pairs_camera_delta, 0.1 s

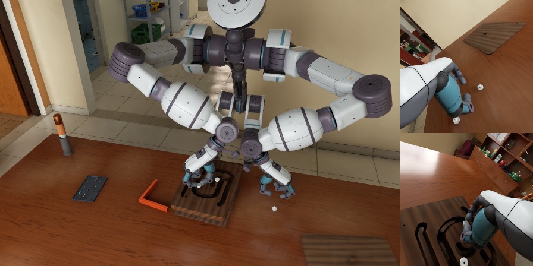R -6 200 1242, 1 83 56, -97 14 -20, 2, tips 25 41 134, 27 72 136, 9 55 81. L 302 252 1290, 2 83 56, -96 -14 24, 16, tips 24 -33 134, 26 -83 135, 9 -54 93. Base. Camera 971, -2 -83 -56

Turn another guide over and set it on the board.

R: position x=-1 y=+3 z=+3 grip=-2 thumb thumb_x=+0 thumb_y=+5 thumb_z=-1 index index_x=+1 index_y=-4 index_z=-2 middle middle_x=+0 middle_y=-1 middle_z=+1 | L: position x=+0 y=+0 z=+0 grip=-1 thumb thumb_x=+0 thumb_y=-1 thumb_z=+0 index index_x=+1 index_y=+0 index_z=+0 middle middle_x=+0 middle_y=+0 middle_z=+0 | base forward=+0 left=+0 turn_left=+0.0
